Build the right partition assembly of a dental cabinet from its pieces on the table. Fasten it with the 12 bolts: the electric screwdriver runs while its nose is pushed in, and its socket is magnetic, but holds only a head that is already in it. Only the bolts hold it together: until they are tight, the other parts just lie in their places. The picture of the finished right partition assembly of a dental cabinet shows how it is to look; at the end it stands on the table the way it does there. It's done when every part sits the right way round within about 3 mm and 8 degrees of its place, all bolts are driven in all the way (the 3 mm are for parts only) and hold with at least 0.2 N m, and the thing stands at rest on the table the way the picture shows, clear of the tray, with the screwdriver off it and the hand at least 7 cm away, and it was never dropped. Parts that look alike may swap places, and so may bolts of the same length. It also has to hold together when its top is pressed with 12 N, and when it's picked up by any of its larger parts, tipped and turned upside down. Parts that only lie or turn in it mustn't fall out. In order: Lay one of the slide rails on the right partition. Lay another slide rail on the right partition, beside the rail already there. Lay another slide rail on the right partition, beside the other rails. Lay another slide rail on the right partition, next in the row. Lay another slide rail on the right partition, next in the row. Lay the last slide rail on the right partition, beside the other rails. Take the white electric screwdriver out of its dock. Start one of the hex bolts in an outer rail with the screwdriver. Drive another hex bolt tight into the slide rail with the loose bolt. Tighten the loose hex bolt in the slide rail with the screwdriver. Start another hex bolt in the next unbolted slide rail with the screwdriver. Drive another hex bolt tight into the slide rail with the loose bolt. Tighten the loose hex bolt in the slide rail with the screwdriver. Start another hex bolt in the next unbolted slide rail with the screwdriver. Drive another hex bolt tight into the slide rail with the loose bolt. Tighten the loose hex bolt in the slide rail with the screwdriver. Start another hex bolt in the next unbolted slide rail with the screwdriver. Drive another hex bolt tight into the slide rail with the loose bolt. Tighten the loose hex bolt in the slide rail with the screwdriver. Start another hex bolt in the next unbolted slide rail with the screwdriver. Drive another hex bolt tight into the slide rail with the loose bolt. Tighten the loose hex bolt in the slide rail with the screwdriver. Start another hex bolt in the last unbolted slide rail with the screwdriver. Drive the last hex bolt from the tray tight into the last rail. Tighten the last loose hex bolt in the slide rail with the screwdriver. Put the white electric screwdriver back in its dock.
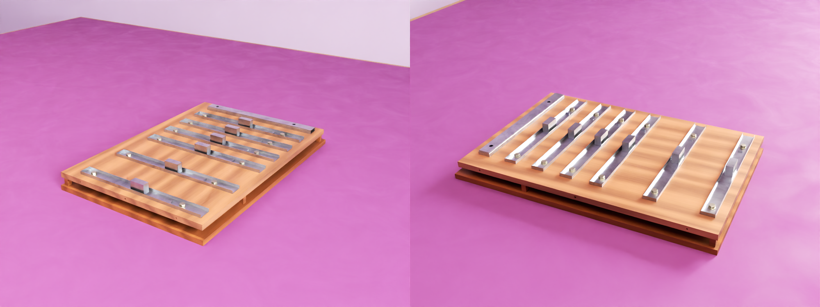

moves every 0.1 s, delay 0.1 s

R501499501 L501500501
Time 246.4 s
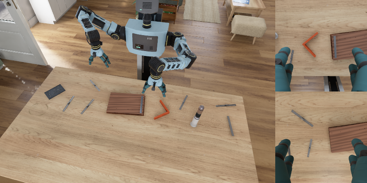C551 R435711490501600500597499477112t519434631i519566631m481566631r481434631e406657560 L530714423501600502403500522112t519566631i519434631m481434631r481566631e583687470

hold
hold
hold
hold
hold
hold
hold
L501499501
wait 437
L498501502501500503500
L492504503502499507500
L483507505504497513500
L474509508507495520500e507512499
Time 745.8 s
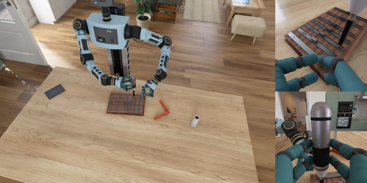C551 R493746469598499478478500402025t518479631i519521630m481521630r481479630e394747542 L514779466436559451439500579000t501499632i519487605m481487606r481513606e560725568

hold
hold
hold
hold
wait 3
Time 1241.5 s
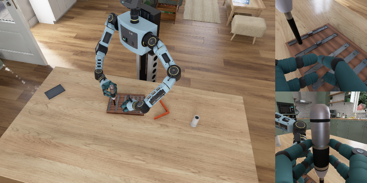C551 R458740443554499416416501446026t518478630i519520631m481521631r481479631e423741566 L476773443440559553566500575000t501500632i519487605m481487606r481513606e564709460

Ri501469485m501467483r501533483
Ri501469485m501467483r501533483
Ri501469485m501467483r501533483
Ri501469485m501467483r501533483
Ri501469485m501467483r501533483
Ri501469485m501467483r501533483
Ri501469485m501467483r501533483
Ri501469485m501467483r501533483
Ri501469485m501467483r501533483
Ri501469485m501467483r501533483
Ri501469485m501467483r501533483
Ri501469485m501467483r501533483
Ri501469485m501467483r501533483
Ri501469485m501467483r501533483
Ri501469485m501467483r501533483
Ri501469485m501467483r501533483
Ri501469485m501467483r501533483
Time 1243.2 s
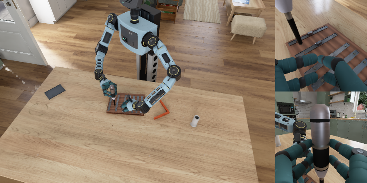C551 R458740443554499416416501446026t518478630i519520631m481521631r481479631e423741566 L476773443440559553566500575000t501500632i519487605m481487606r481513606e564709460

Ri501469485m501467483r501533483
R501499502i501469485m501467483r501533483
R504503500i501469485m501467483r501533483 L501501501
R507508499i501469485m501467483r501533483 L501503501
R507512499i501469485m501467483r501533483 L502506500
R504512500i501469485m501467483r501533483 L503508499
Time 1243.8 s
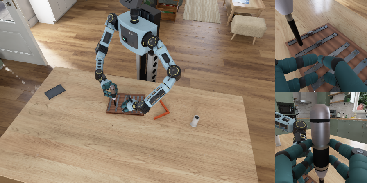C551 R459741443554499416416501446026t518478630i519520631m481521631r481479631e425741566 L476774443440559553566500575000t501500632i519487605m481487606r481513606e563709460

R502509501i501469485m501467483r501533483 L503509499
R501505502i501469485m501467483r501533483 L503509500
R500504502i501469485m501467483r501533483 L502508500
Ri501469485m501467483r501533483 L502507500
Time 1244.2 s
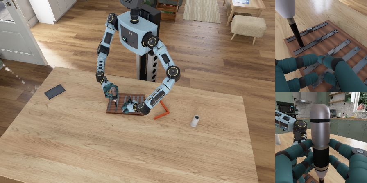C551 R460745442554499416416501446026t518478630i519520631m481521631r481479631e427743565 L477777442440559553566500575000t501500632i519487605m481487606r481513606e563711460

R500501501i501469485m501467483r501533483
Ri501469485m501467483r501533483 L501502501
Ri501469485m501467483r501533483
Ri501469485m501467483r501533483
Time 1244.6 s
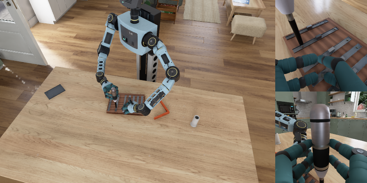C551 R460746442554499416416501446026t518478630i519520631m481521631r481479631e428743565 L478779441440559553566500575000t501500632i519487605m481487606r481513606e562712460

Ri501469485m501467483r501533483
Ri501469485m501467483r501533483
Ri501469485m501467483r501533483
Ri501469485m501467483r501533483
Ri501469485m501467483r501533483
Ri501469485m501467483r501533483
Ri501469485m501467483r501533483
Ri501469485m501467483r501533483
Ri501469485m501467483r501533483
Ri501469485m501467483r501533483
R500499502i501469485m501467483r501533483
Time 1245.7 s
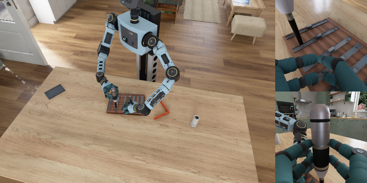C551 R460746442554499416416501446026t518478630i519520631m481521631r481479631e428743565 L478779441440559553566500575000t501500632i519487605m481487606r481513606e562712460

R500500502i501469485m501467483r501533483
R500501502i501469485m501467483r501533483
R500502502i501469485m501467483r501533483
Ri501469485m501467483r501533483
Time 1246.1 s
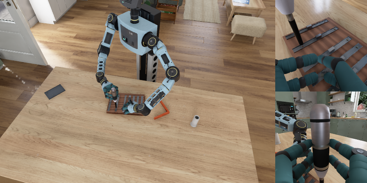C551 R460746442554499416416501446026t518478630i519520631m481521631r481479631e428743565 L478779441440559553566500575000t501500632i519487605m481487606r481513606e562712460

R500501502i501469485m501467483r501533483
R500501502i501469485m501467483r501533483
Ri501469485m501467483r501533483
R500501502i501469485m501467483r501533483
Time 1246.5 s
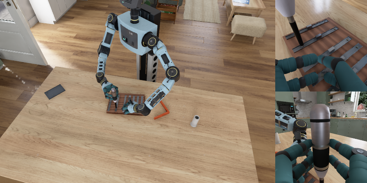C551 R460747442554499416416501446026t518478630i519520631m481521631r481479631e429743565 L478779441440559553566500575000t501500632i519487605m481487606r481513606e562712460

Ri501469485m501467483r501533483
R500500502i501469485r501533483
Ri501469485r501533483
Ri501469485r501533483
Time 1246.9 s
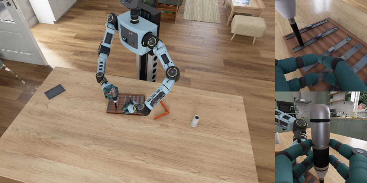C551 R460748442554499416416501446026t518478630i519520631m481521631r481479631e429743565 L478779441440559553566500575000t501500632i519487605m481487606r481513606e562712460

Ri501469485r501533483
Ri501469485r501533483
Ri501469485r501533483
Ri501469485r501533483
Ri501469485r501533483
Ri501469485r501533483
Ri501469485r501533483
Ri501470485r501533483
R501499502i501470485r501533483
Ri501469485r501533483
Ri501469485r501533483
R501498501i501470485r501533483
Ri501470485m501467482r501533483
R501499501i501470485m501467482r501533483
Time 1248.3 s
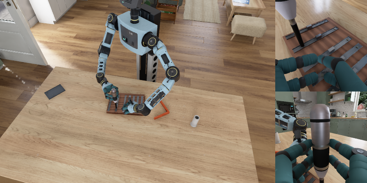C551 R460748442554499416416501446026t518478630i519520630m481521631r481479631e429743565 L478779441440559553566500575000t501500632i519487605m481487606r481513606e562712460

Ri501470485r501533483
R500500502i501470486m501467483r501533483
Ri501470486m501467483r501533483
Ri501470486m501467483r501533483
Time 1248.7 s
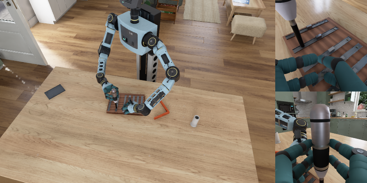C551 R460748442554499416416501446026t518478630i519520631m481521631r481479631e430743565 L478779441440559553566500575000t501500632i519487605m481487606r481513606e562712460

R500499502i501470486m501467483r501533483
Ri501470486m501467483r501533483
Ri501470486m501467483r501533483
Ri501470486m501467483r501533483
Ri501470486m501467483r501533483
Ri501470486m501467483r501533483
Ri501470486m501467483r501533483
Ri501470486m501467483r501533483
Ri501470486m501467483r501533483
Ri501470486m501467483r501533483
R500499502i501470486m501467483r501533483
R500500502i501470486m501467483r501533483
R500501502i501470486m501467483r501533483
R500502502i501470486m501467483r501533483
R500503501i501470486m501467483r501533483
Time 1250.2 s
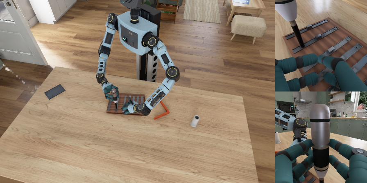C551 R460749443554499416416501446026t518478630i519520631m481521631r481479631e430744565 L478779442440559553566500575000t501500632i519487605m481487606r481513606e562712460

R500503501i501470486m501467483r501533483
R500503501i501470486m501467483r501533483
Ri501470486m501467483r501533483
Ri501469486m501467483r501533483
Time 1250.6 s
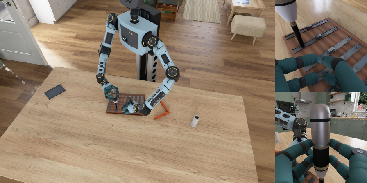C551 R460749442554499416416501446026t519478630i519520631m481521631r481479631e430744565 L478779442440559553566500575000t501500632i519487605m481487606r481513606e562712460

Ri501469485m501467483r501533483
Ri501469485m501467483r501533483
Ri501468484m501467482r501533483
Ri501468484m501466482r501532483
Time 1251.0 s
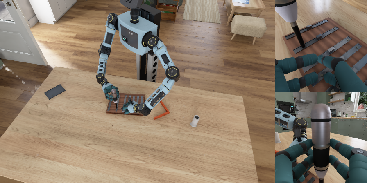C551 R460749443554499416416501446026t519479630i519521631m481521631r481479631e430744565 L478779442440559553566500575000t501500632i519487605m481487606r481513606e562712460

Ri501468484m501467482r501533483
Ri501468484m501467482r501533483
Ri501468484m501466482r501532483
Ri501468484m501467482r501533483
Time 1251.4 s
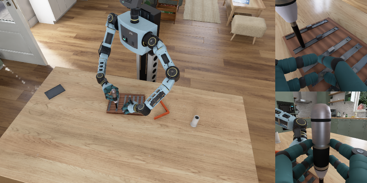C551 R460749442554499416416501446026t519479630i519521631m481521631r481479631e430744565 L478779442440559553566500575000t501500632i519487605m481487606r481513606e562712460

Ri501468484m501467482r501533483
Ri501468484m501467482r501533483
Ri501468484m501466482r501532483
Ri501468484m501466482
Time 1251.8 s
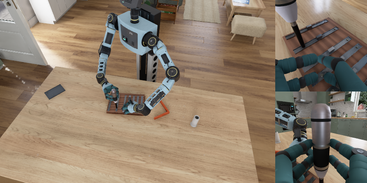C551 R460749443554499416416501446026t519479630i519521631m481521631r481479630e430744565 L478779442440559553566500575000t501500632i519487605m481487606r481513606e562712460

Ri501468484m501466482r501533483
R499500501t500519493i501468484m501466482r501532484
R500498502i501468484m501466482r501532484
R500497501t500521492i500468484m500467484
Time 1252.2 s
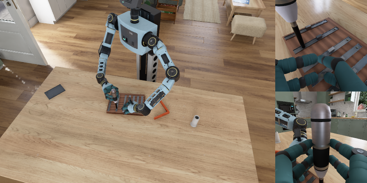C551 R460749442554499416416501446026t519479630i519521631m481521631r481479630e430744565 L478779442440559553566500575000t501500632i519487605m481487606r481513606e562712460

hold
hold
hold
Rm500467483
hold
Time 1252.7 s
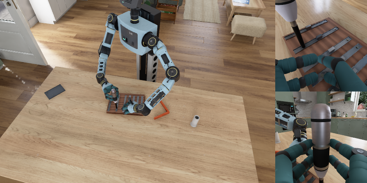C551 R460749442554499416416501446026t519479630i519521631m481521631r481479630e430744565 L478779441440559553566500575000t501500632i519487605m481487606r481513606e562712460

hold
hold
hold
hold
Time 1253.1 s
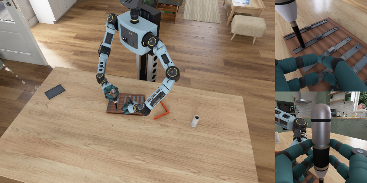C551 R460749442554499416416501446026t519479630i519521631m481521631r481479630e430744565 L478779441440559553566500575000t501500632i519487605m481487606r481513606e562712460

hold
hold
hold
R500500502
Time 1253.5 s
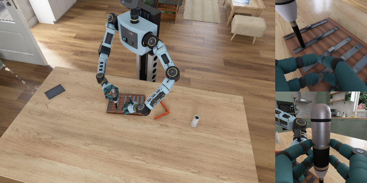C551 R460749442554499416416501446026t519479630i519521631m481521631r481479630e430744565 L478779441440559553566500575000t501500632i519487605m481487606r481513606e562712460

R500502502
R500503502
hold
R500503501
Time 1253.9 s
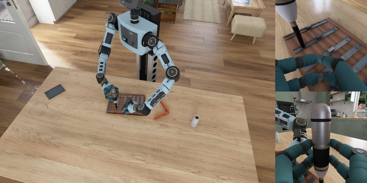C551 R460749443554499416416501446026t519479630i519521631m481521631r481479630e430744565 L478779442440559553566500575000t501500632i519487605m481487606r481513606e562712460

hold
R501503502
hold
hold
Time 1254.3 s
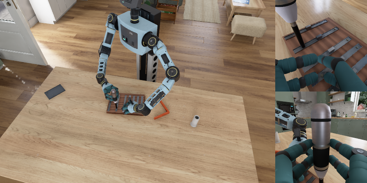C551 R460750442554499416416501446026t519479630i519521631m481521631r481479630e431744565 L478779442440559553566500575000t501500632i519487605m481487606r481513606e562712460

R500503501
hold
hold
hold
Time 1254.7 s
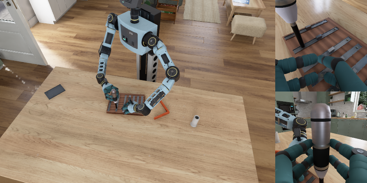C551 R460750442554499416416501446026t519479630i519521631m481521631r481479630e431744565 L478779442440559553566500575000t501500632i519487605m481487606r481513606e562712460

hold
R500503502
hold
hold
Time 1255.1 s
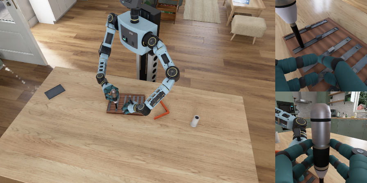C551 R460750442554499416416500446026t519479630i519521631m481521631r481479630e431744565 L478779442440559553566500575000t501500632i519487605m481487606r481513606e562712460

hold
R500504502
hold
hold
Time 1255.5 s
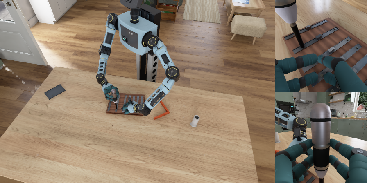C551 R460750442554499416416500446026t519479630i519521631m481521631r481479630e431744565 L478779442440559553566500575000t501500632i519487605m481487606r481513606e562712460

R500503501
hold
hold
R500504502
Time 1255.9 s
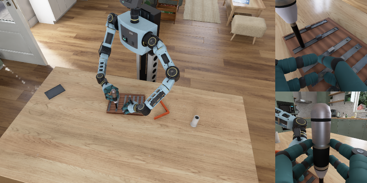C551 R460750442554499416416501446026t519479630i519521631m481521631r481479630e431744565 L478779442440559553566500575000t501500632i519487605m481487606r481513606e562712460

hold
R500503502
hold
hold
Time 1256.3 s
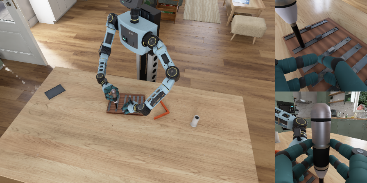C551 R460750443554499416416500446026t519479630i519521631m481521631r481479630e431744565 L478779442440559553566500575000t501500632i519487605m481487606r481513606e562712460

hold
hold
hold
hold
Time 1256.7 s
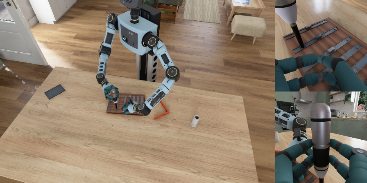C551 R460750442554499416416500446026t519479630i519521631m481521631r481479630e431744565 L478779442440559553566500575000t501500632i519487605m481487606r481513606e562712460

hold
Re525508499
hold
hold
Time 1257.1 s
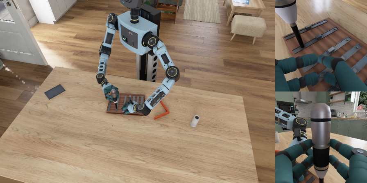C551 R460750442554498416416500446026t519479630i519521631m481521631r481479630e433744565 L478779442440559553566500575000t501500632i519487605m481487606r481513606e562712460

R500502502
R500500502
R499498502
R500498502
